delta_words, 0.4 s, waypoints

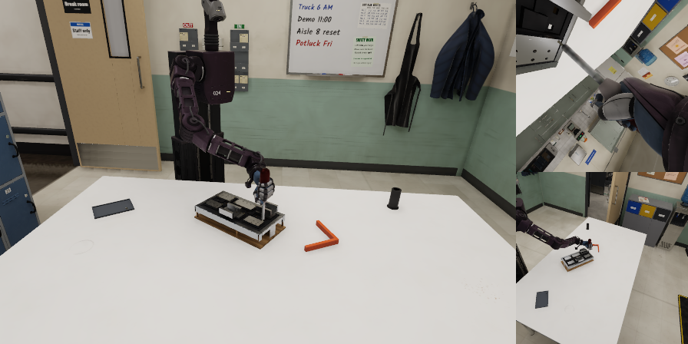R 8 492 889, -42 13 -90, 90 18 -39, 0, tips 30 53 87, 17 29 60, 5 27 60, -7 24 57, -18 24 54. Base. Camera 671, 1 41 91, 100 -2 0

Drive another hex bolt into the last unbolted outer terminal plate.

R away 1 tipaway 0t498502499i500509484m499511490r499511488l500511485 B500500500
